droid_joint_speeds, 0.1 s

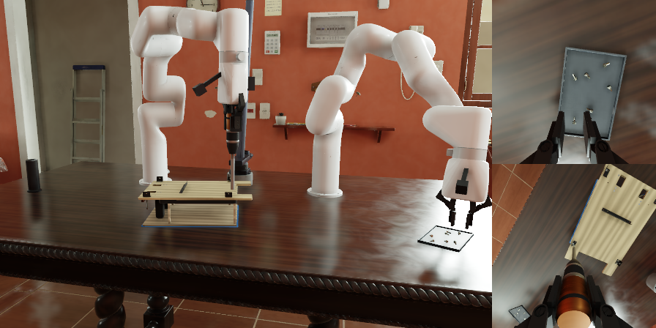R joints 38 22 12 78 -5 80 102, 463 93 289, 1 -1 -100, -80 -60 0, 34. L joints -74 22 26 125 0 32 -70, 413 685 53, 16 -7 -98, -35 -94 1, 26. Camera 1505 368 386, -96 -22 -19, -22 97 1

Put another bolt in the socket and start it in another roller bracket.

[0.00, -0.01, 0.00, 0.01, 0.00, 0.00, 0.00, 0.73, 0.00, 0.00, 0.00, 0.00, 0.00, 0.00, 0.00, 0.71]
